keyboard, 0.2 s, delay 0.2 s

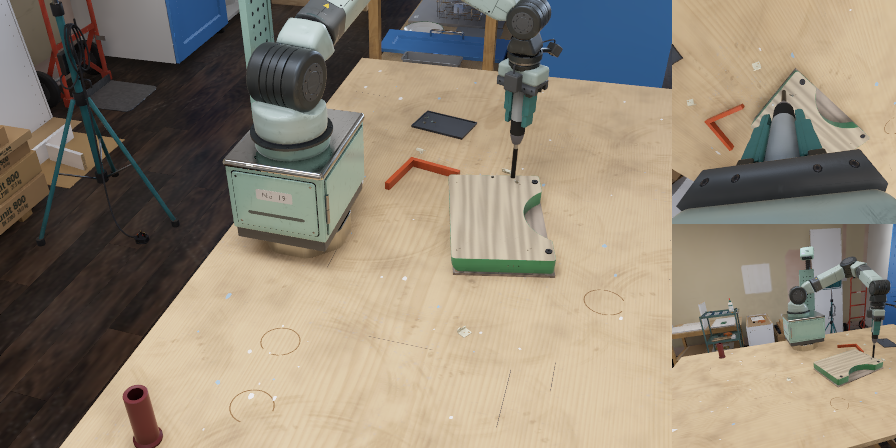R 359 794 1470, 0 100 0, 70 -1 -71, 32. Camera 1749, -3 58 81, 100 5 0

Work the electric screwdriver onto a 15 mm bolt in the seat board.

> x32
